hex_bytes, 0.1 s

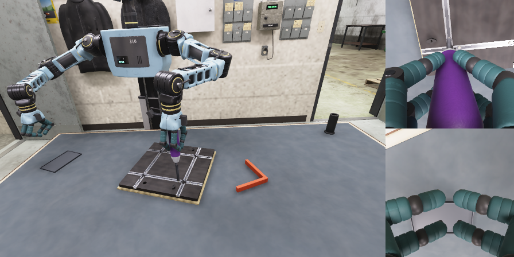R -743 442 837, 0 100 0, 35 0 94, 6, tips 19 -11 109, 19 11 109, -19 11 109, -19 -11 109. L -80 371 588, -2 100 3, 38 -2 93, 7, tips 21 11 130, 19 -13 130, -19 -7 128, -19 9 129. Base. Camera 548, -2 46 89, 100 5 0

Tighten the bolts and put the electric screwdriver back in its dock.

800800800800800800F1C8008008008008008008008008008008008007FF806812800800800FFF800800800800800800800800800800800800800800800
